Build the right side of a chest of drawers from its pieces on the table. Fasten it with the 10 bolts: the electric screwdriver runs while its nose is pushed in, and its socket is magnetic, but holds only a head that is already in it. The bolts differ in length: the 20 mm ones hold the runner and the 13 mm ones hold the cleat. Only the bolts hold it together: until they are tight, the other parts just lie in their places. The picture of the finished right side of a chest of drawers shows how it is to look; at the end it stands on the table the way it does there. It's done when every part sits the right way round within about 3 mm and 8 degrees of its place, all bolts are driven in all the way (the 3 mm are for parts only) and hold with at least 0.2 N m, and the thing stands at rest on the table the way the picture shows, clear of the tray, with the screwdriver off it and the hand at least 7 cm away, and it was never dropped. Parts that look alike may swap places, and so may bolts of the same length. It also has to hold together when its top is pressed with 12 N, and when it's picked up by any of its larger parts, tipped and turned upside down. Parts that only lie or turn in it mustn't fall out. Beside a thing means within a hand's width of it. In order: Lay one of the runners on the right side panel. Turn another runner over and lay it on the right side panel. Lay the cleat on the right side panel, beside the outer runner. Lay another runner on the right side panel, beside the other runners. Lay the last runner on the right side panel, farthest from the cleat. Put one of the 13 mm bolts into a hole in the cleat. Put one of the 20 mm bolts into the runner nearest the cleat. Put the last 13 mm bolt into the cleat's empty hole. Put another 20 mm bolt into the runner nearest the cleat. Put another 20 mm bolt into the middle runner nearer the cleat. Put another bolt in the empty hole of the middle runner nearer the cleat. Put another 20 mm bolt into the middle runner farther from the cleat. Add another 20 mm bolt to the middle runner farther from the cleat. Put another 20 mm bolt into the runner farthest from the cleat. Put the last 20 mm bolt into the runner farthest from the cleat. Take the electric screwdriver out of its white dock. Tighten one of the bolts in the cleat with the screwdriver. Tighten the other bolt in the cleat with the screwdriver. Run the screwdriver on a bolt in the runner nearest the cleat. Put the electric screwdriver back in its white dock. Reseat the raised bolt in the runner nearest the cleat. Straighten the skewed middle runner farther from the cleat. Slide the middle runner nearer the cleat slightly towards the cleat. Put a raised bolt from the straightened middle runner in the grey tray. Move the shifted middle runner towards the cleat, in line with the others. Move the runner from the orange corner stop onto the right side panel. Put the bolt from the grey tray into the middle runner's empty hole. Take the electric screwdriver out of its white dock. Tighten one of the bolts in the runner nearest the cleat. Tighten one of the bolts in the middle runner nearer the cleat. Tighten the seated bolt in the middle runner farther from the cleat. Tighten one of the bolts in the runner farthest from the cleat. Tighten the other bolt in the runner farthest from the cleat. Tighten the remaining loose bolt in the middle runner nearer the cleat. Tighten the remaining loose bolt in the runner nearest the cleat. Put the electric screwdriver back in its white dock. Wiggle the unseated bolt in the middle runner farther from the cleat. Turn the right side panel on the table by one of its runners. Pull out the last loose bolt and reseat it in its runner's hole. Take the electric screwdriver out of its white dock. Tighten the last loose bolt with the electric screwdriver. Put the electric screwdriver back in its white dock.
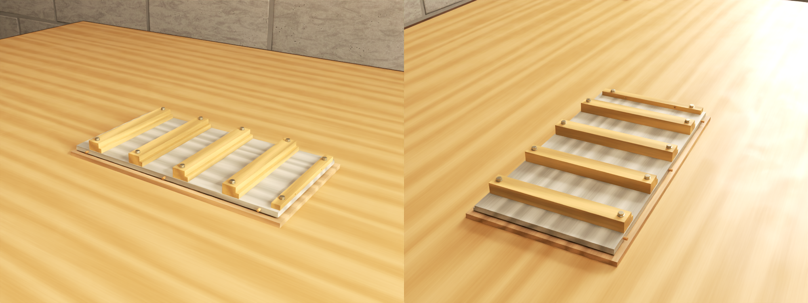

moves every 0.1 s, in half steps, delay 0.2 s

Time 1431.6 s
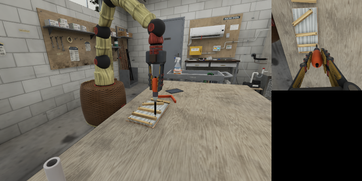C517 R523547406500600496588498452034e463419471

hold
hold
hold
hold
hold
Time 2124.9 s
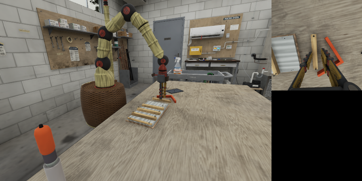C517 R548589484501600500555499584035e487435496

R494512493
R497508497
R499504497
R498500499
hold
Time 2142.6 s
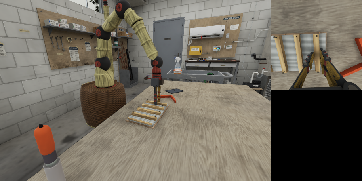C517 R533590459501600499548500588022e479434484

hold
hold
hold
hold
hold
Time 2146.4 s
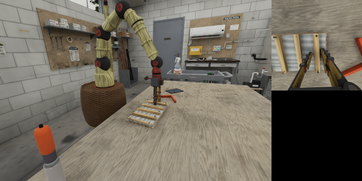C517 R533590459501600499548500588034e479434484

R497480501500500500495
R500472504
R506466513500502500490
R515460527500506500500
R529460543500508500487
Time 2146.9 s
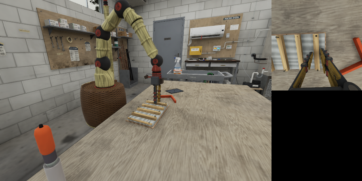C517 R533586460501600499548500588030e477432485

R542466559500510500500
R550476571502516501500
R554480576503522499500
R555484581503528499500
R554488583503534499500
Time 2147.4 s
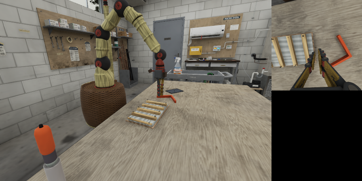C517 R542578472501600498555501583011e476429493

R556494583503540499500
R559496582503544499500
R559496582503546499500
R559496582503548499500
R557498582501548496500
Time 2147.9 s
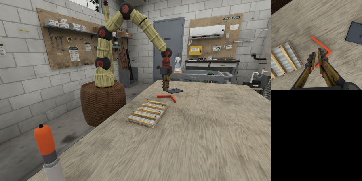C517 R557576495500600499579500561011e484432502

R555500581501546498500
R555502581503542499500
R557508580503536499500
R558514578501530498500
R557516580501524498500
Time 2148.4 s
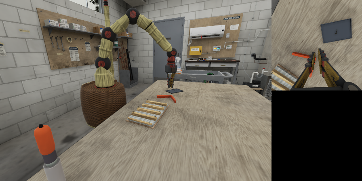C517 R573576517500600499597500523011e494438511

R552520576501518496500
R543528566503512497500
R532530546503508499500
R520528527
R508524514501502498500
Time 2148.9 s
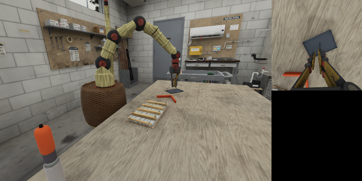C517 R588582537500600499600500503011e506449522

R500516506
R497508501
hold
hold
hold
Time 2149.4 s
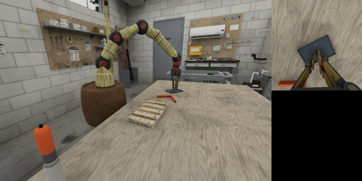C517 R591588542500600499600500500011e510454524

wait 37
R496498499
R496504499501502498500
R498512499
R498518499500502500500
R498518499500502500500
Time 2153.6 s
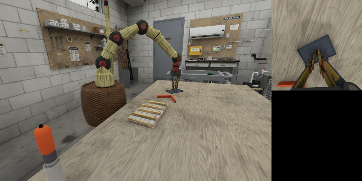C517 R591589542501600499600499500011e510454524

R498512499
R498502499
hold
R496498499500500500495
hold
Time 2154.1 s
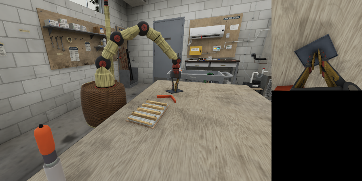C517 R591593542501600499600499499011e512456524

hold
hold
R498498499
hold
hold
hold
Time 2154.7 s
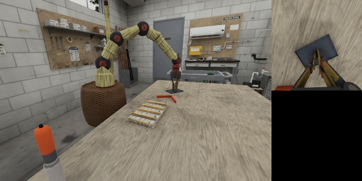C517 R591593542501600499600499499007e512456524

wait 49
R496494499
R496488499
R495474492
R492464482
R487456467500502500500
R482452451
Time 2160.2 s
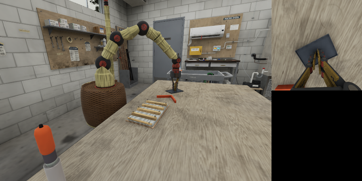C517 R591592541501600499600499499006e511455524

R477456431500504500500
R471468418
R468480411500504500500
R468488409499504502500
R465494405499504502500
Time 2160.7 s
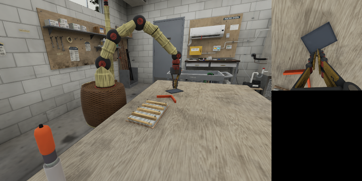C517 R586582526501600499600499496006e504446516

R464498403
R462502404498504499500
R463506407498504499500
R470512416497504501500
R475518426499504502500
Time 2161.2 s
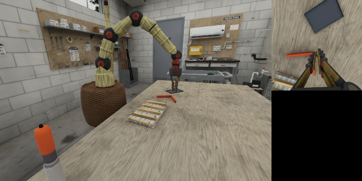C517 R577581501501600500600499493006e499441504

R483524444
R488526463
R494520483498500499500
R498512495
R500506500
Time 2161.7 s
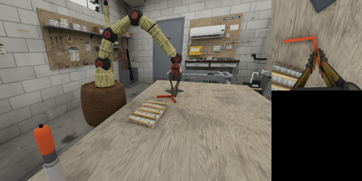C517 R572587484500600500600500490006e499443495

R500502500498500499506
hold
hold
hold
hold
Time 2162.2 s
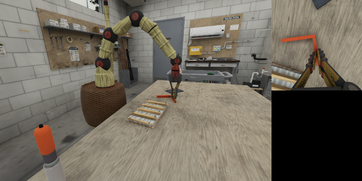C517 R572589483501600499600499490006e500444495

hold
hold
R496498499
R496494499503500499500
R494488498511498498500
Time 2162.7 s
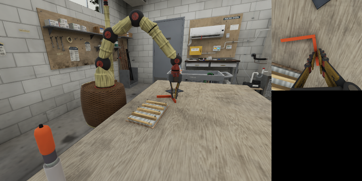C517 R572589483501600499600499490012e500444495

R495482496522496498500
R498482493535494498500
R501484492548492497500
R501490492559492497500
R500492489565492497500
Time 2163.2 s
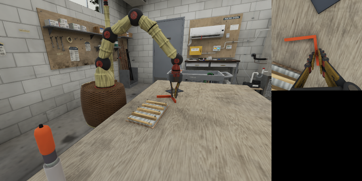C517 R572587483502599514600499493012e499444490

R500496489567494498500
R500498489568498496500
R499500491563500496500
R497500492556500498500
R498500495541500499500
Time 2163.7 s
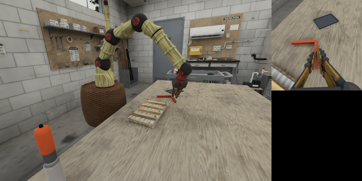C517 R573586480501577564600499498012e505459468

R497500497529500498500
R496496499515500499500
hold
hold
hold
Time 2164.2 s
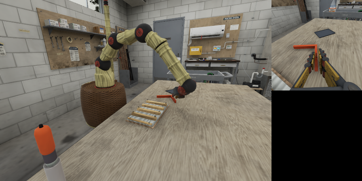C517 R572586478502551586600499499012e510475456

hold
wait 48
R497498501
R497500503
R498504506500498500500
R498506506
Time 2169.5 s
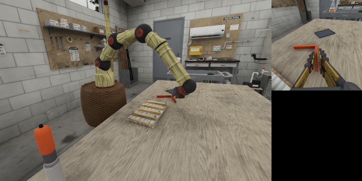C517 R572586478502551586600499498012e510475456

R499508504
R497510501
R497506501
R497502501
R497500501501500498494
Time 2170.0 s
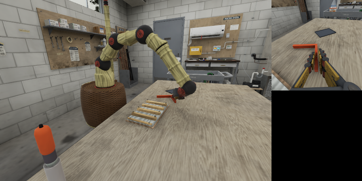C517 R572589479501551586600499499012e511477457

hold
hold
hold
hold
hold
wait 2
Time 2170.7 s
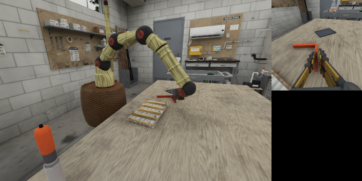C517 R572589479501550586600499499012e511477456

hold
hold
hold
R497500501500500500497
hold
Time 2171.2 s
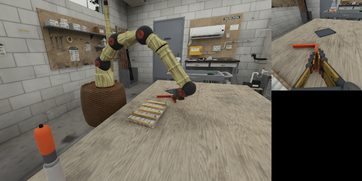C517 R572589479501550586600499499006e511477456

hold
hold
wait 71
R496496500
R496492500
R492480499496500500500
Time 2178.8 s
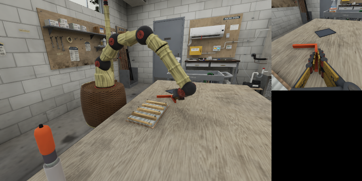C517 R572589479501550586600499499006e511478456

R485468494491498501500
R468456490481498499500
R446452484472498500500
R435448475460500500500
R422458468448500502500
